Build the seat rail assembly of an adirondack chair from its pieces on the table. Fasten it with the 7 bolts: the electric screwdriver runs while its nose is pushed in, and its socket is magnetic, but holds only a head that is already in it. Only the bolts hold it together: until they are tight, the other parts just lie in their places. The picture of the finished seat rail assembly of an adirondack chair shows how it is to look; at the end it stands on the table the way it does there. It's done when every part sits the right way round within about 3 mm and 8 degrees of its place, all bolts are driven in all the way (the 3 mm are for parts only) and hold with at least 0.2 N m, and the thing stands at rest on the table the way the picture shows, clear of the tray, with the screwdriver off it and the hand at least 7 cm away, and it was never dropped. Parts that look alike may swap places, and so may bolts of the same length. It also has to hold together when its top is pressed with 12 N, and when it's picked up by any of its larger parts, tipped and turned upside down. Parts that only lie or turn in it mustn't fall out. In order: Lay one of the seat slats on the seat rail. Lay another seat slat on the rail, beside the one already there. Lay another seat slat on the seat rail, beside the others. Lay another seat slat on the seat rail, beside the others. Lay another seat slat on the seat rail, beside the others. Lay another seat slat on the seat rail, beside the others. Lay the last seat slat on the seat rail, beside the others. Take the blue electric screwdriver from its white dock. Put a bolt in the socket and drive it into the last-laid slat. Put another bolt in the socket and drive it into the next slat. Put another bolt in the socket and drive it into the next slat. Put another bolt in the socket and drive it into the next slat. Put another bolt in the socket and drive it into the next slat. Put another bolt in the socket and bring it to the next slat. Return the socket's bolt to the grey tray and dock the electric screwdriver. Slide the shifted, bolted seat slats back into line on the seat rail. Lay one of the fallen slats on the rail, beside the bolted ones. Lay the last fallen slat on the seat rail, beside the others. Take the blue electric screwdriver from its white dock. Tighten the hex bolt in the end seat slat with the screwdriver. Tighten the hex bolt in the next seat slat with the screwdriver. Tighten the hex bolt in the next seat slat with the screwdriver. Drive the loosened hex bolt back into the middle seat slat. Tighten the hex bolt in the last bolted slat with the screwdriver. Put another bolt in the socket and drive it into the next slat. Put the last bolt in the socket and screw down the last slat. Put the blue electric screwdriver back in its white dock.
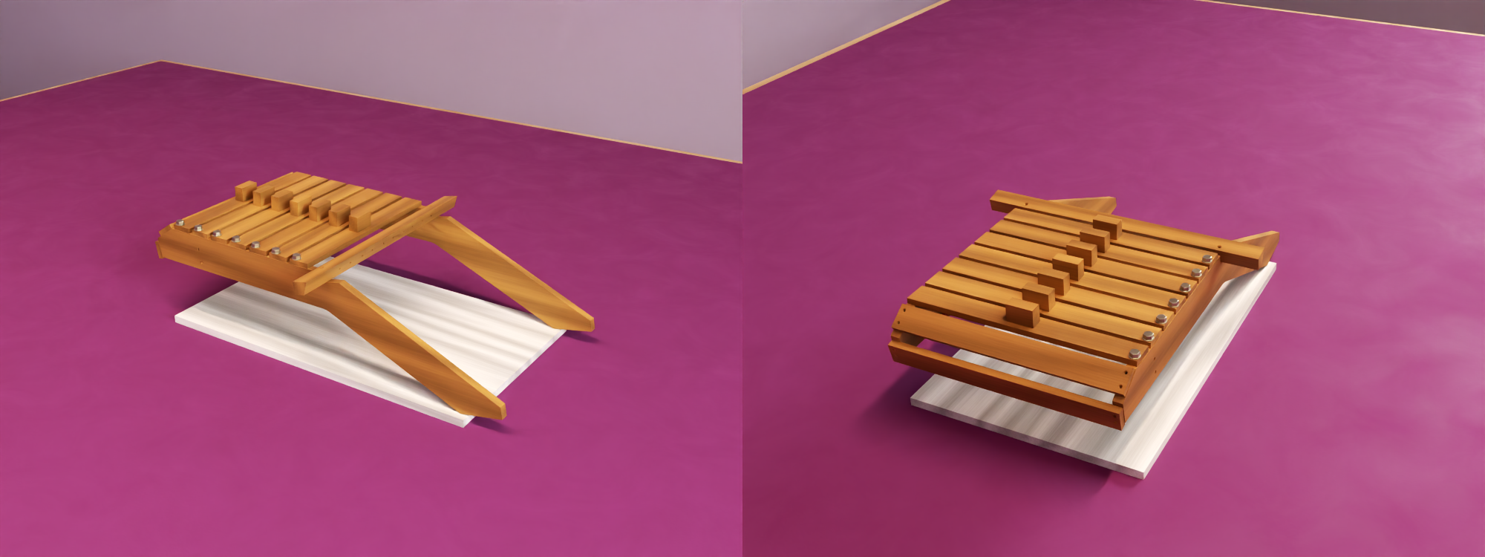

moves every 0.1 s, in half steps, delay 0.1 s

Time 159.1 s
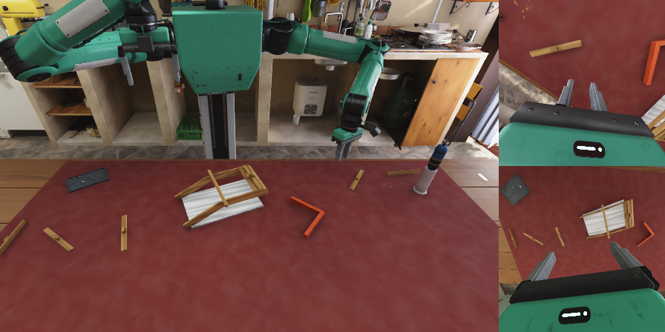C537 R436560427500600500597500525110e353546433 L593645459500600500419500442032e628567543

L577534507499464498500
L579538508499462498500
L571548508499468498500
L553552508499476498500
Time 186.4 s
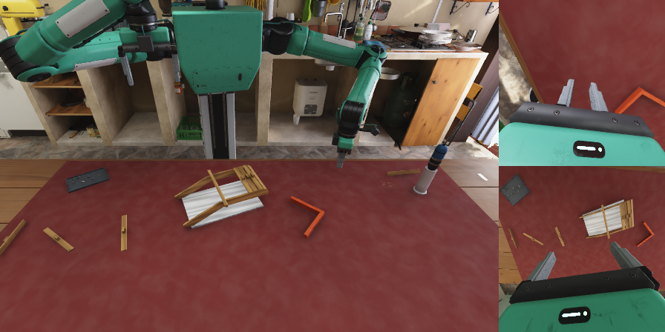C537 R436560427500600500597500525110e353546433 L593650458500600500480500402032e627571542

L587504520499434498500
L586504521500434500500
L583506520500436500500
L585506519500434500500
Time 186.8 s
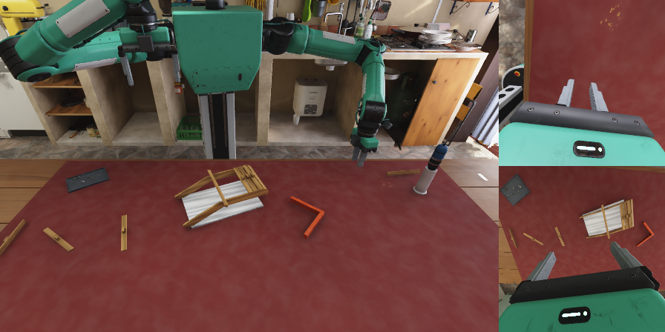C537 R436560427500600500597500525110e353546433 L612651462500600500528500404032e628567550

L585506519499434498500
L587504518502436499500
L588502517502436499500e501488506
L587502520499436498500
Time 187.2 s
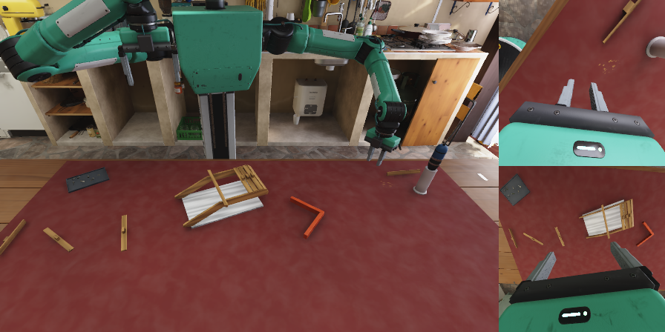C537 R436560427500600500597500525110e353546433 L631653466500600500570500428032e628565553

L587502525499436498500
L586504525500436500500
L583500520500434500500
L579504517499436498500
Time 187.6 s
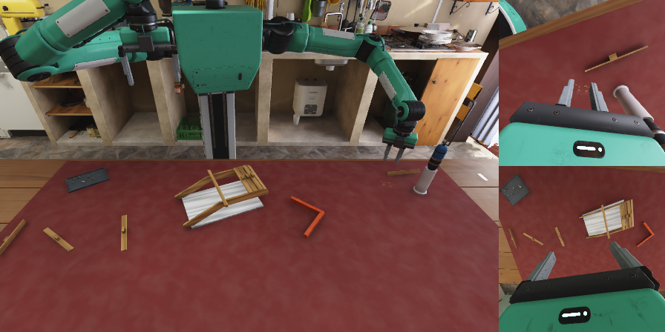C537 R436560427500600500597500525110e353546433 L649654470499600500595500469032e628564555

L578508515499440498500
L569514514500448500500
L555522513500456500500
L537528511501470497500
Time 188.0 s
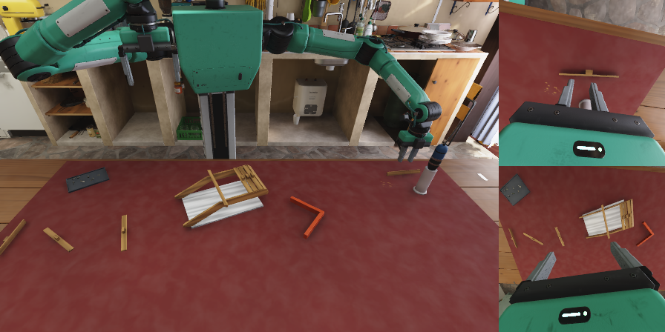C537 R436560427500600500597500525110e353546433 L664657473499600500600501508032e628567552

L520530510501484497500
L507526505499494498500
L500518504
L496508502
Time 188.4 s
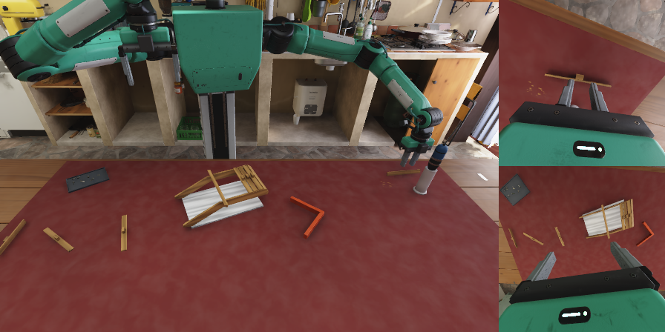C537 R436560427500600500597500525110e353546433 L667663474500600500599500516032e628569550

L496500500500500500500
hold
hold
hold
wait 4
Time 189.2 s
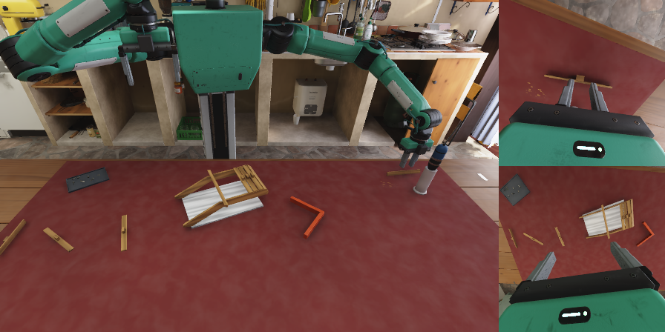C537 R436560427500600500597500525110e353546433 L667664474500600500599500516032e628570550

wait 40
L497500504
L495506507
L493514512500502500500
L492522515
L493524512
